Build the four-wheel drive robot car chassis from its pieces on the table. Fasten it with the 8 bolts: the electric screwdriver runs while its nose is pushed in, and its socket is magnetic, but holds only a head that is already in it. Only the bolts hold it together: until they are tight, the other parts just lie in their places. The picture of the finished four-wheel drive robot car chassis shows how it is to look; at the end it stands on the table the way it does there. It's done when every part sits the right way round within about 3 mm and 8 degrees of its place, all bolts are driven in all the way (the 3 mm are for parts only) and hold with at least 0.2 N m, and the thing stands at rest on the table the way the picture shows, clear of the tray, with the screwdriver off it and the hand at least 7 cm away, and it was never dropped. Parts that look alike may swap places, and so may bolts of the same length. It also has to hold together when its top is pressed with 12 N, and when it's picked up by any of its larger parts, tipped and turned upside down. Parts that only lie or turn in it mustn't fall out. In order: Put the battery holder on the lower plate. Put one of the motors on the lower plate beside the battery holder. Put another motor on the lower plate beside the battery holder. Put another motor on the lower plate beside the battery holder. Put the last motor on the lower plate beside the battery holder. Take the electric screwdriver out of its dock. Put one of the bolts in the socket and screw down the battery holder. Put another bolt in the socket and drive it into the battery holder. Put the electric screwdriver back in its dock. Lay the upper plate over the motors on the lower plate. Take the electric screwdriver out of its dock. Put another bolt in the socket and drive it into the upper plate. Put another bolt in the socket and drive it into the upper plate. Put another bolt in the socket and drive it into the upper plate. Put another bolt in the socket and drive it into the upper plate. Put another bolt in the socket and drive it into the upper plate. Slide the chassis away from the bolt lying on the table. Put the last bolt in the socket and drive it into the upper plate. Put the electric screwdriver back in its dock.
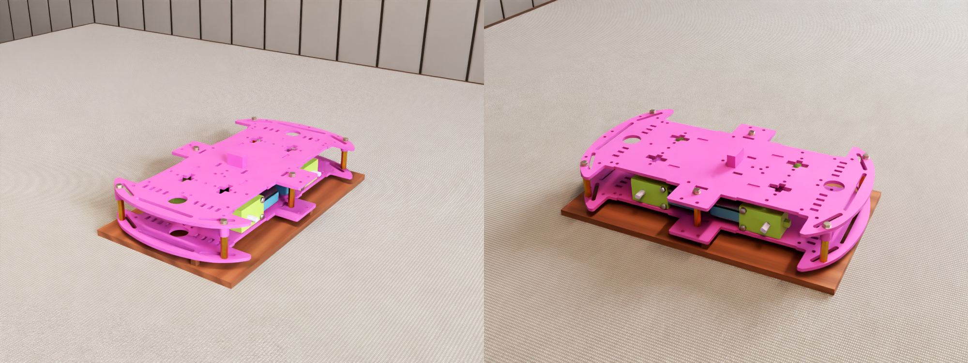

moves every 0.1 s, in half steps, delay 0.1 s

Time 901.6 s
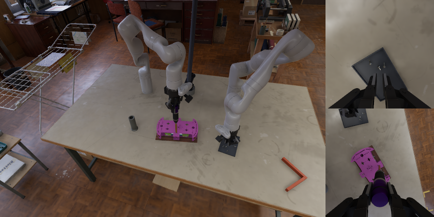C543 R502670427505600499436502424031e452581488 L573723407507600503445502583013e623589426

hold
hold
hold
hold
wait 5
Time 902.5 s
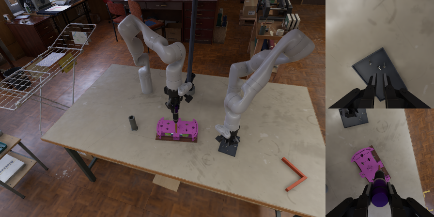C543 R502670427505600499436502424031e452581488 L573723407507600503445502583013e623589426

hold
hold
hold
hold
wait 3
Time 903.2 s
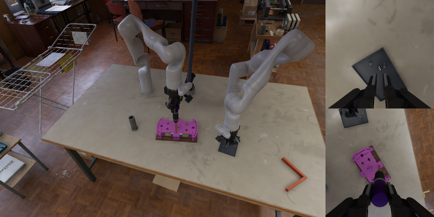C543 R502670427505600499436502424031e452581488 L573723407507600503445502583013e623589426

hold
hold
hold
hold
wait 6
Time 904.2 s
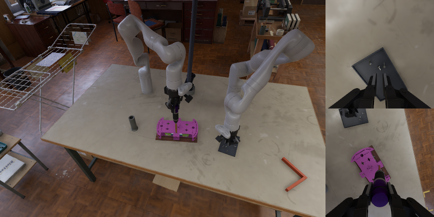C543 R502670427505600499436502424031e452581488 L573723407507600503445502583013e623589426

hold
hold
hold
hold
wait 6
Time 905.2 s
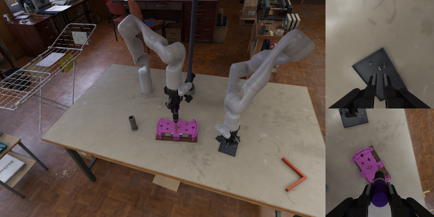C543 R502670427505600499436502424031e452581488 L573723407507600503445502583013e623589426

hold
hold
hold
hold
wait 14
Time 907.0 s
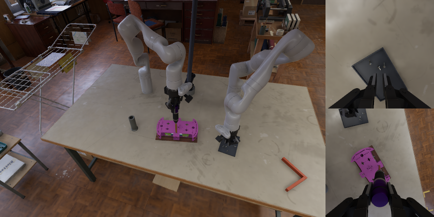C543 R502670427505600499436502424031e452581488 L573723407507600503445502583013e623589426

R500500500 L500502500500500500503
R500504500 L500508500498500502503
R500510498 L500516500498502504496
R500512498 L502522500497502506500
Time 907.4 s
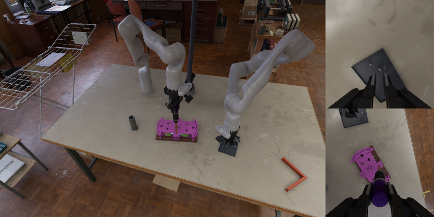C543 R502671427505600499436502424031e452581487 L573724407506600502445502584015e623589426

R500510500 L502524502497502506500
R500506502 L502520502497502506500e514508495
L502514502496502504500
L500508500
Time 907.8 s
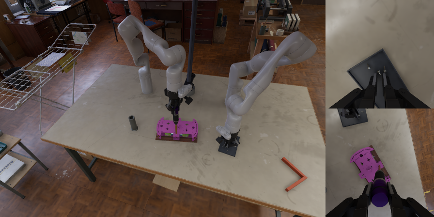C543 R502673427504600499436502424031e452581487 L574729407502600500446501584011e625591424

L498504500
L500502500
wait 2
L502502502500500500489
hold
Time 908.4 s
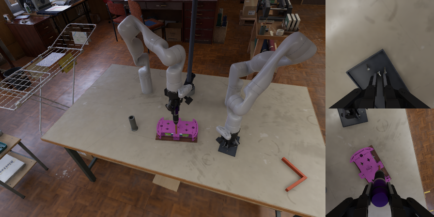C543 R502673427505600499436502424031e451581487 L573729407501600499447502585011e625591424

hold
hold
hold
L500502500500500500500
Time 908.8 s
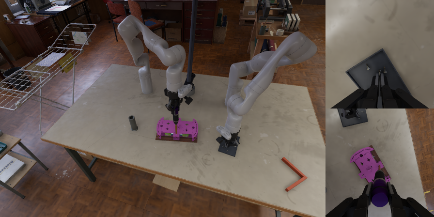C543 R502673427505600499436502424031e451581487 L574730407501600499447501585002e625591424

L500500500
L500488500
L500474500
L500468498
L500474498
L500484498
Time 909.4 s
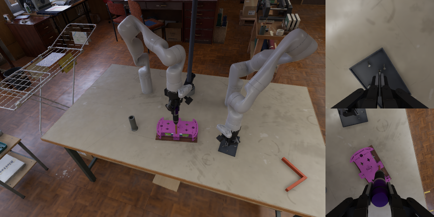C543 R502673427505600499436502424031e451581487 L574725407501600499447502585002e626589427

hold
hold
hold
hold
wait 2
